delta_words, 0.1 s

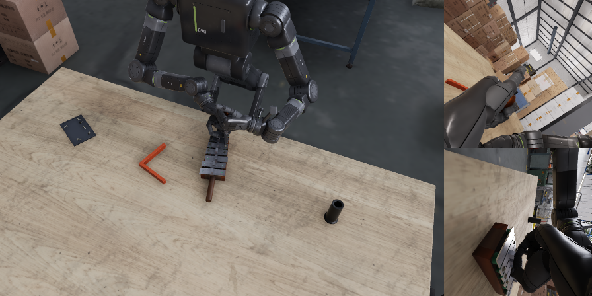R -5 1028 892, -9 61 -79, 99 -1 -12, 0, tips 18 39 106, 20 50 107, 7 44 64, -10 42 57, -22 41 52. L -12 856 909, -65 -21 73, 73 10 68, 0, tips 67 -95 79, 22 -32 70, 5 -30 61, -11 -29 58, -29 -50 72. Base. Camera 1083, 1 77 64, 100 -1 0

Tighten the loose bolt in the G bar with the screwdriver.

R left 1 down 4 tipaway 0t500503499i500497499m500500500r500500500l501499501 L right 0 tipaway 0t497499501i501497494m500497497r500498497l500500499 B500500500
